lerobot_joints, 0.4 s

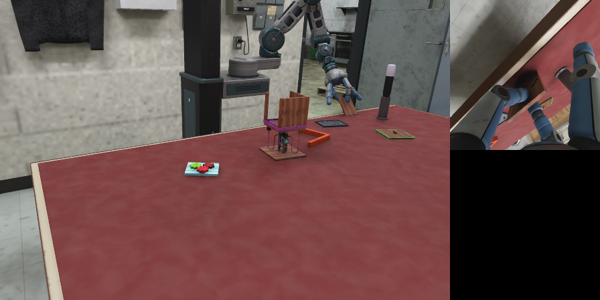R joints -3 29 33 137 35 -9 63, 440 -306 820, 1 -64 -76, 1 -76 64, 0, tips 0 -6 157, 104 0 153, 0 13 158, -104 0 153. Torso joints 570. Base. Camera -848 -1419 1169, 47 81 -36, 87 -49 2
{"j1.pos": -3.3, "j2.pos": 28.5, "j3.pos": 32.8, "j4.pos": 137.3, "j5.pos": 35.4, "j6.pos": -8.5, "j7.pos": 63.3, "grip.pos": 0, "thumb_x.pos": 0.0, "thumb_y.pos": -5.5, "thumb_z.pos": 157.1, "index_x.pos": 104.5, "index_y.pos": 0.0, "index_z.pos": 153.0, "middle_x.pos": 0.0, "middle_y.pos": 13.3, "middle_z.pos": 157.7, "ring_x.pos": -104.1, "ring_y.pos": 0.0, "ring_z.pos": 152.6, "t1.pos": 569.8, "forward.pos": 0.0, "left.pos": 0.0, "turn_left.pos": 0.0}

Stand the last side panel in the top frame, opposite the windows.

{"j1.pos": -3.2, "j2.pos": 28.4, "j3.pos": 27.8, "j4.pos": 138.4, "j5.pos": 35.1, "j6.pos": -5.3, "j7.pos": 60.9, "grip.pos": 0, "thumb_x.pos": 0.0, "thumb_y.pos": 8.7, "thumb_z.pos": 148.1, "index_x.pos": 98.1, "index_y.pos": 0.0, "index_z.pos": 155.8, "middle_x.pos": 0.0, "middle_y.pos": -9.0, "middle_z.pos": 144.2, "ring_x.pos": -97.3, "ring_y.pos": 0.0, "ring_z.pos": 155.6, "t1.pos": 569.8, "forward.pos": 0.1, "left.pos": 0.0, "turn_left.pos": 0.0}
